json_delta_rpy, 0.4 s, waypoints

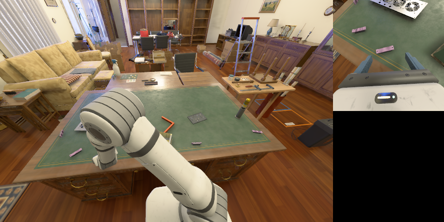R 389 477 60, 54 46 -70, 58 -81 -8, 96. Base. Camera 7 140 709, 74 -9 -66, -12 -99 0

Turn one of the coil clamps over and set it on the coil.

{"arm": {"position": {"x": -3.0, "y": 8.3, "z": -4.3}, "rotation": {"roll": -3.5, "pitch": -2.6, "yaw": 6.9}}}
